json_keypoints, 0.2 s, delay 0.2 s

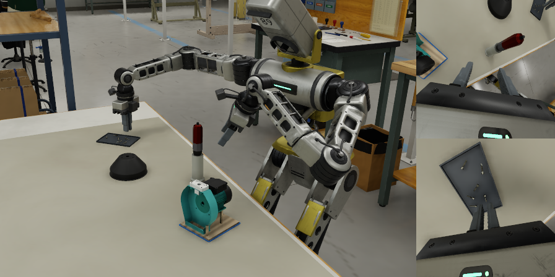R 341 -579 56, 0 0 -100, -94 -33 0, 9. L 355 -16 197, 13 -52 -84, -78 -58 24, 56. Base. Camera 1278 920 724, -62 -68 -38, -74 67 1
{"right": {"points": [341.8, -578.9, 176.4, 355.1, -574.1, 56.3, 327.4, -583.8, 56.4]}, "left": {"points": [339.5, 46.8, 297.8, 325.6, -38.2, 205.9, 384.8, 6.1, 187.6]}, "base": [0.0, 0.0, 0.000]}

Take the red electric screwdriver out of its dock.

{"right": {"points": [341.7, -579.0, 176.3, 355.2, -574.1, 56.3, 327.2, -583.9, 56.4]}, "left": {"points": [332.7, -34.3, 299.7, 314.1, -106.2, 198.0, 385.6, -80.1, 194.9]}, "base": [-0.2, 0.0, 0.000]}
